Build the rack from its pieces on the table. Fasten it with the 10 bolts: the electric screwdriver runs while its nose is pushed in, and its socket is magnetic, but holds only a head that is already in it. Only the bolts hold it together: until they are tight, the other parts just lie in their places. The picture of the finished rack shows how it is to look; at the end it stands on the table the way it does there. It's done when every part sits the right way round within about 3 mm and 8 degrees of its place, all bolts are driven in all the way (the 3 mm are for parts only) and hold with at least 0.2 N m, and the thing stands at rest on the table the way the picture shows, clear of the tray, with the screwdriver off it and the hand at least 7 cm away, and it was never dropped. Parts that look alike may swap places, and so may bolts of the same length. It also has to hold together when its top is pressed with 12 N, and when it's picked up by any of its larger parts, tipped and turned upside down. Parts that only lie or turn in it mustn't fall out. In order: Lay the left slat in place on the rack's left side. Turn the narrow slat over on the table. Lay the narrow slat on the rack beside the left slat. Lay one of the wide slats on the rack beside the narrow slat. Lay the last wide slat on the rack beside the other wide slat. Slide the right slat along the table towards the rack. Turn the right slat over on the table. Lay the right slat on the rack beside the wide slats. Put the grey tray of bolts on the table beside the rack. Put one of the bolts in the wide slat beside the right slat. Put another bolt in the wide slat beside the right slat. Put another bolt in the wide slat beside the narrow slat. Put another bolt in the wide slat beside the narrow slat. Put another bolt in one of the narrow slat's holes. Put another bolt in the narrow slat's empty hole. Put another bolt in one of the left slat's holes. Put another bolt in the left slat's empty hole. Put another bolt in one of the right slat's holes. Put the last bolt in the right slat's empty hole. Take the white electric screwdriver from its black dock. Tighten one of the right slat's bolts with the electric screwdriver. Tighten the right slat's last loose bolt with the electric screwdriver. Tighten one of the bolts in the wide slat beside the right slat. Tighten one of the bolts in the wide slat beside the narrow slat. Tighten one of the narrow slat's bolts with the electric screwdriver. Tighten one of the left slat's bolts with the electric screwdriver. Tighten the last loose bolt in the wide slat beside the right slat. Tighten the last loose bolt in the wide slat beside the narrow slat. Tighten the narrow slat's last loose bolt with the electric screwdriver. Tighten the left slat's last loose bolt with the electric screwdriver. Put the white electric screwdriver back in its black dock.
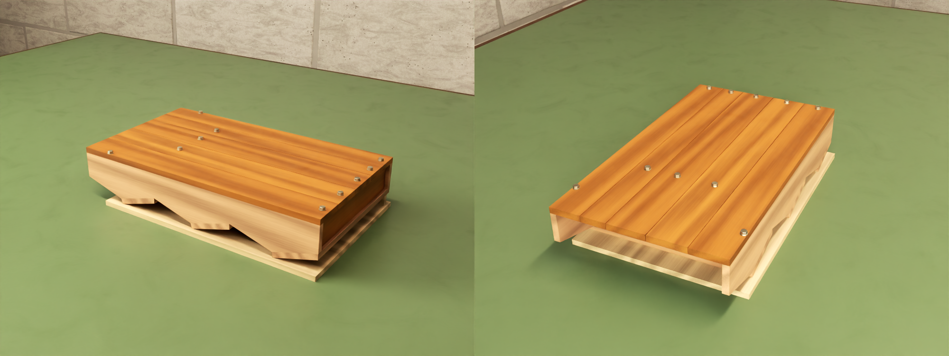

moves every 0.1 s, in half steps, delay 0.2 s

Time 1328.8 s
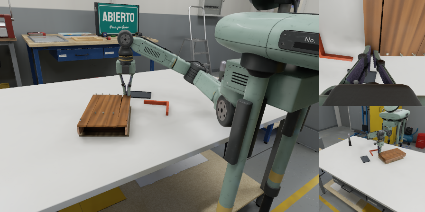C523 R465589502502600501400502492006e546565505

hold
hold
hold
hold
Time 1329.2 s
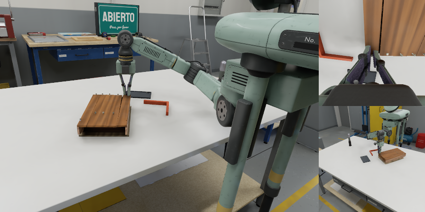C523 R465589502502600501400502492006e546565505

hold
hold
hold
hold
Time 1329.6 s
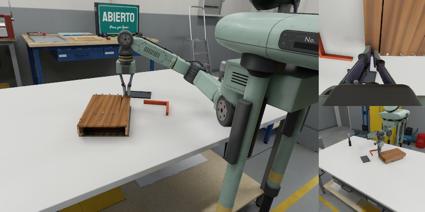C523 R465589502502600501400502492006e546565505

hold
hold
hold
hold
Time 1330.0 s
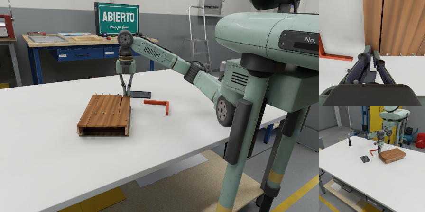C523 R465589502502600501400502492006e546565505

hold
hold
hold
hold
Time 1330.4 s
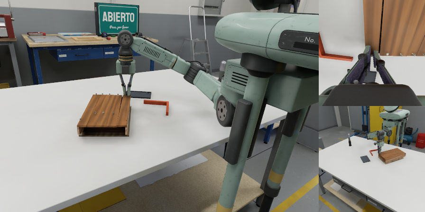C523 R465589502502600501400502492006e546565505

hold
hold
hold
hold
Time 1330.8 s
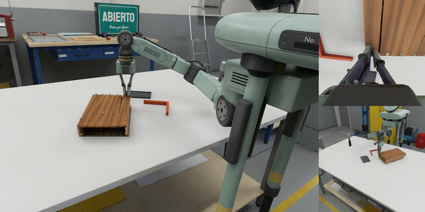C523 R465589502502600501400502492006e546565505

hold
hold
hold
hold
hold
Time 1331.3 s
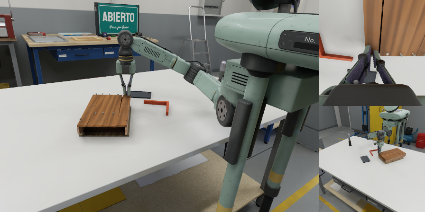C523 R465589502502600501400502492006e546565505

hold
hold
hold
hold
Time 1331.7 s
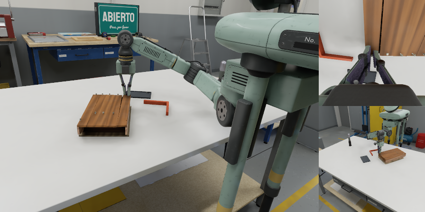C523 R465589502502600501400502492006e546565505

hold
hold
hold
hold
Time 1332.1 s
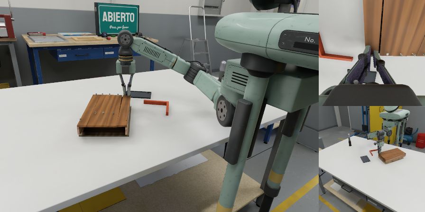C523 R465589502502600501400502492006e546565505

hold
hold
hold
hold
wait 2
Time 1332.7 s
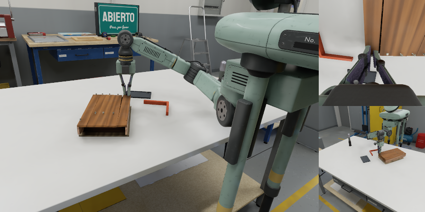C523 R465589502502600501400502492006e546565505

hold
hold
hold
hold
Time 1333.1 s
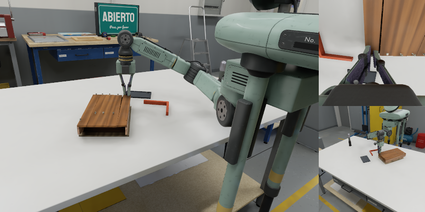C523 R465589502502600501400502492006e546565505

hold
hold
hold
hold
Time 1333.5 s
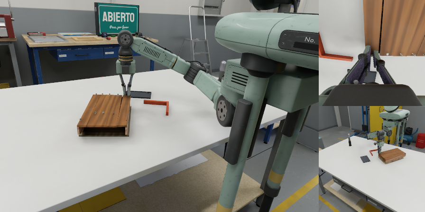C523 R465589502502600501400502492006e546565505

hold
hold
hold
hold
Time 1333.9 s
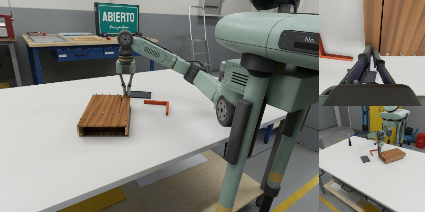C523 R465589502502600501400502492006e546565505

hold
hold
hold
hold
hold
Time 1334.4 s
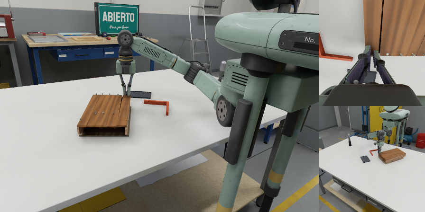C523 R465589502502600501400502492006e546565505

hold
R500500500500500500505
hold
hold
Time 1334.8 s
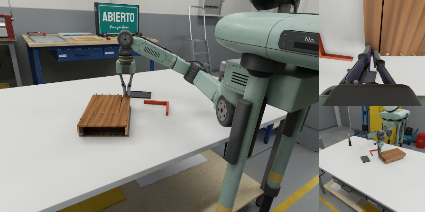C523 R465589502502600501400502492006e546565505

hold
R500496500
R502484502e506472501
R503476508500504500500e514452499
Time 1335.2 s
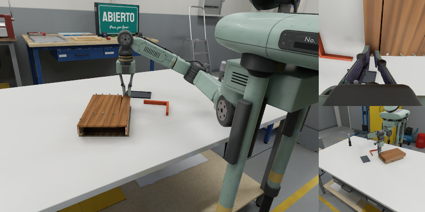C523 R465589502502600501400502492011e546565505

R507480517500518500500e520448500
R510494527500530500500e524458498
R515500539500534500500e530462499
R516508546500536502500e530468499
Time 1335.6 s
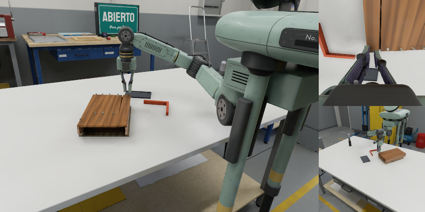C523 R466585505502600501400502503011e550555505

R516510548500536502500e528468498
R516512546500536500500e524474498
R516514544502538500500
R514514543502538502500
